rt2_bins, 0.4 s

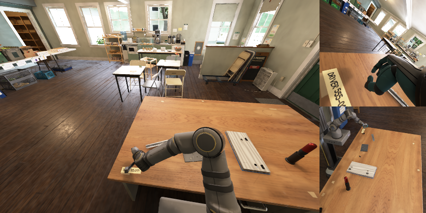R 360 378 69, 9 20 -98, 85 50 18, 4, tips 15 27 90, 15 51 91, 6 36 61. Base. Camera 26 171 733, 80 11 -59, 13 -99 0

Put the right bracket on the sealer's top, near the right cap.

0 126 118 129 136 142 46 255 128 135 125 129 121 124 128 128 125 128 128 128
